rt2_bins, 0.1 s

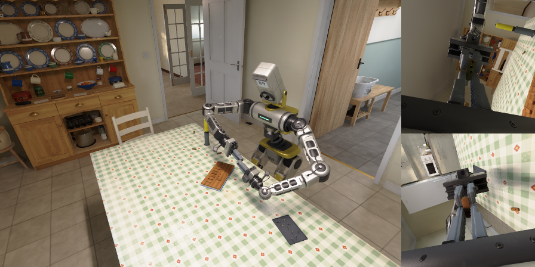R 423 123 211, 1 94 -35, -1 -35 -94, 11. L 445 142 204, 1 -94 34, -1 -34 -94, 11. Base. Camera 1137 885 936, -46 -76 -47, -84 54 -5

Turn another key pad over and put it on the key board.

0 128 128 128 128 128 128 254 128 128 128 128 127 128 191 128 128 128
